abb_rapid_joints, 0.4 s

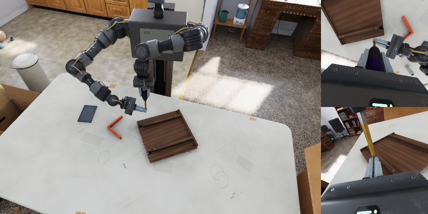R joints 63 41 -97 103 -11 19 -125, 470 -37 130, 0 95 -31, 100 0 0, 2. L joints 117 -5 -106 92 -70 26 8, 475 -30 283, 0 0 -100, 0 -100 0, 33. Torso joints 733. Base. Camera 1305 149 1166, -64 -7 -76, -11 99 1
T_ROB_R: MoveAbsJ [63.1,41.5,-96.7,103.1,-10.9,18.8,-125.3], vmax, fine, tool0;
T_ROB_R: g_MoveTo 2.3;
T_ROB_L: MoveAbsJ [116.6,-4.8,-106.2,92.0,-70.2,25.9,7.7], vmax, fine, tool0;
T_ROB_L: g_MoveTo 33.1;
Set_torso [733.0];
Set_base [0.0,0.0,0.0];

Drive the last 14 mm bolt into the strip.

T_ROB_R: MoveAbsJ [63.1,41.5,-96.7,103.2,-11.0,18.7,-125.3], vmax, fine, tool0;
T_ROB_R: g_MoveTo 4.0;
T_ROB_L: MoveAbsJ [116.3,-4.1,-106.0,93.7,-70.2,25.0,8.5], vmax, fine, tool0;
T_ROB_L: g_MoveTo 0.3;
